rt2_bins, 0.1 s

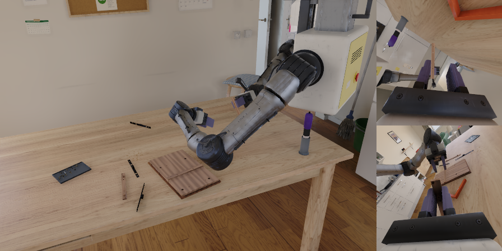R 408 -19 213, 15 98 -12, 88 -19 -44, 15. L 436 189 178, -31 -78 -54, 93 -14 -33, 36. Base. Camera -298 1193 763, 59 -69 -43, -77 -63 -4

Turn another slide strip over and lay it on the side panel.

0 130 134 126 142 128 126 254 127 126 130 122 136 134 157 128 128 128
